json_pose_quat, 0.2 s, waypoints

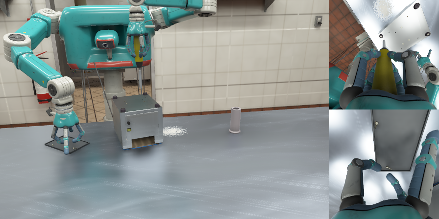R 524 -148 791, -1 -1 -100, -10 99 0, 20, tips 0 -17 111, 95 0 110, 0 16 112, -96 0 108. L 364 133 1086, 0 0 -100, 96 29 0, 25, tips 0 19 122, 19 0 123, 0 -20 122, -19 0 123. Base. Camera 1456 86 1229, -93 13 -33, 14 99 -2
{"right": {"position": [0.524, -0.148, 0.791], "rotation": [0.004, 0.050, -0.999, 0.002], "gripper": 0.020, "thumb": [0.000, -0.017, 0.111], "index": [0.095, 0.000, 0.110], "middle": [0.000, 0.016, 0.112], "ring": [-0.096, 0.000, 0.108]}, "left": {"position": [0.364, 0.133, 1.086], "rotation": [0.003, -0.597, -0.803, -0.001], "gripper": 0.025, "thumb": [0.000, 0.019, 0.122], "index": [0.019, 0.000, 0.123], "middle": [0.000, -0.020, 0.122], "ring": [-0.019, 0.000, 0.123]}, "base": [0.000, 0.000, 0.000]}

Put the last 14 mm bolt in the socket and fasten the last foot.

{"right": {"position": [0.524, -0.143, 0.786], "rotation": [-0.012, 0.250, -0.968, 0.014], "gripper": 0.003, "thumb": [0.000, -0.009, 0.107], "index": [0.093, 0.000, 0.112], "middle": [0.000, 0.004, 0.105], "ring": [-0.092, 0.000, 0.112]}, "left": {"position": [0.364, 0.134, 1.087], "rotation": [0.003, -0.593, -0.805, -0.002], "gripper": 0.010, "thumb": [-0.002, -0.009, 0.104], "index": [-0.016, 0.003, 0.097], "middle": [-0.007, 0.015, 0.096], "ring": [0.020, 0.003, 0.093]}}
